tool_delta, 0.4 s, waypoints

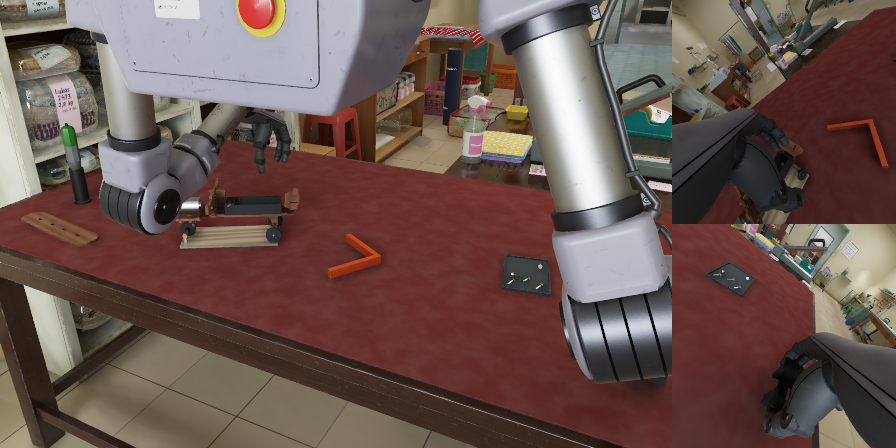R 478 583 725, 0 100 0, 55 0 83, 64, tips 15 9 124, 25 91 125, 5 84 124, -12 43 56, -28 40 50. L -138 391 1132, -1 100 0, -44 0 -90, 60, tips 15 -9 124, 24 -85 125, 5 -85 125, -11 -40 66, -27 -38 59. Base. Camera 1391, 0 43 90, 100 1 0

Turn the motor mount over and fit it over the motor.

R501500499500500500485t501521499i499486501m500494499r500500500l500500500 L501500499501500501499t500500500i500500500m500499500r500500499l500500500
